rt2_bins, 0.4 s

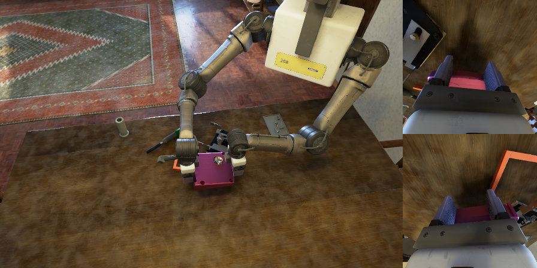R 640 -237 110, 2 -3 -100, -76 -64 0, 64. L 503 -73 104, -3 5 -100, 76 65 0, 64. Base. Camera 1120 126 1095, -54 -33 -77, -50 87 -1

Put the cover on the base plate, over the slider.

0 128 128 128 128 128 128 82 128 128 128 128 128 128 81 119 120 130
